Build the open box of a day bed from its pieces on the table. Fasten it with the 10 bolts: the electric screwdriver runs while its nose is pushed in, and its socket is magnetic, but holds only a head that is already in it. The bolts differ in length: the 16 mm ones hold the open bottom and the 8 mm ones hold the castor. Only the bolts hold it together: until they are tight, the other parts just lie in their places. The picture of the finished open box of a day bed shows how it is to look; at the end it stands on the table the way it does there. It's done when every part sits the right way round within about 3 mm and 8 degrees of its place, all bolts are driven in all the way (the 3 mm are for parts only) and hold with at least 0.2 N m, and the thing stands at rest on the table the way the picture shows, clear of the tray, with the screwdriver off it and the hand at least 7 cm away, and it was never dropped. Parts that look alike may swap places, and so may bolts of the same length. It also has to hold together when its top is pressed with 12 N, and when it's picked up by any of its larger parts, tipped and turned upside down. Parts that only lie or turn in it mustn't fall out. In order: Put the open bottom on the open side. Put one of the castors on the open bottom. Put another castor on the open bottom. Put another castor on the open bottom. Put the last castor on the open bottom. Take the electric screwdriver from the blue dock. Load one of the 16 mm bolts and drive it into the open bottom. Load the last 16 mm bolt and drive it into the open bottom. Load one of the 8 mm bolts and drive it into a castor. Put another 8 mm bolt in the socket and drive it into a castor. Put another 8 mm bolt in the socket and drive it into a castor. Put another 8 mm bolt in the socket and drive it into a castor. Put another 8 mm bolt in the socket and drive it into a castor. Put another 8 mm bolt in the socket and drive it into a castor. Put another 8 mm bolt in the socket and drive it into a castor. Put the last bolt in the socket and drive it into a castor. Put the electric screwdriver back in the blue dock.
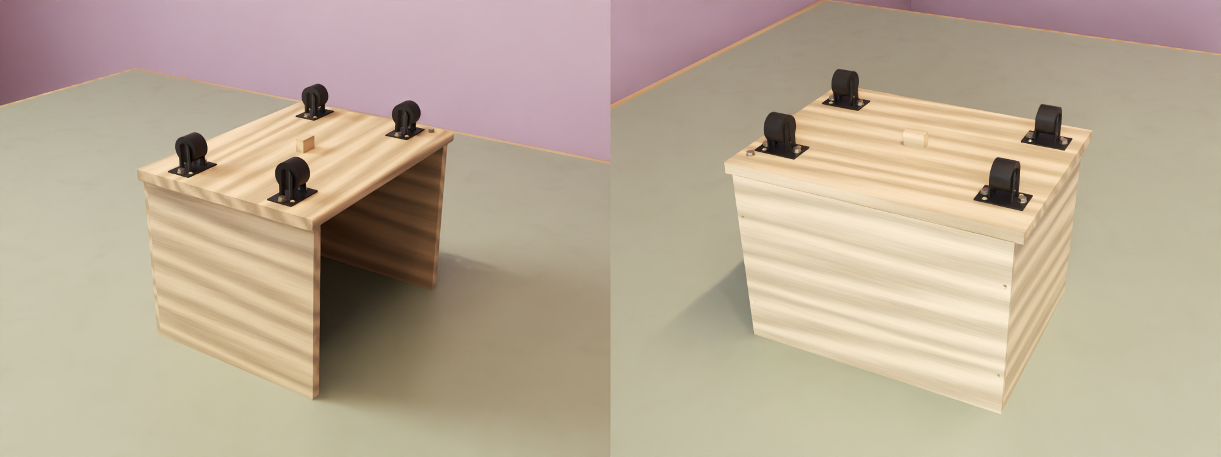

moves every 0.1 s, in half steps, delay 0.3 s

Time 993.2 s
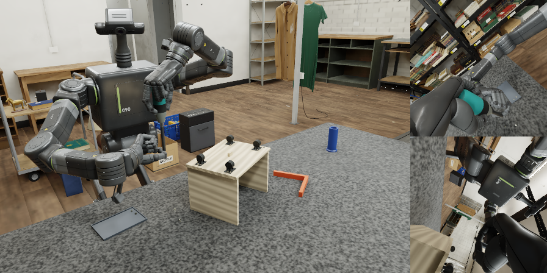C521 R466597473586520546454493589000t517539607i519551609m506545563r490543556l478542551e374593472 L470569474498600498579503561029t514477624i524432626m507432626r490457556l478459551e512544552

hold
hold
hold
hold
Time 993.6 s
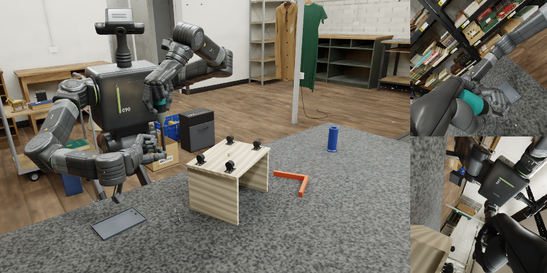C521 R466597473586520546454493589000t517539607i519551609m506545563r490543556l478542551e374593472 L470569474498600498579503561029t514477624i524432626m506432626r490457556l478459551e512544552

Lt503474492
hold
hold
hold
hold
Lt504474492
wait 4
